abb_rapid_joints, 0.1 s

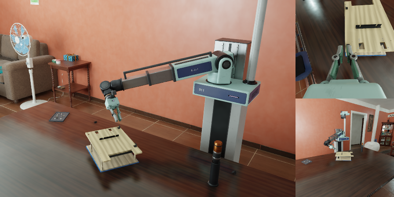R joints 50 77 132 140 51 -100 67, 600 -377 125, 39 73 -56, 88 -48 -1, 10. Torso joints 690. Base. Camera 1734 568 792, -78 -52 -35, -56 83 3
MoveAbsJ [49.7,76.8,132.2,139.8,51.5,-99.6,67.3], vmax, fine, tool0;
g_MoveTo 10.0;
Set_torso [690.0];
Set_base [0.0,0.0,0.0];

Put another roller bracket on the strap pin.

MoveAbsJ [48.5,76.7,118.5,126.0,52.2,-101.3,66.5], vmax, fine, tool0;
g_MoveTo 27.0;
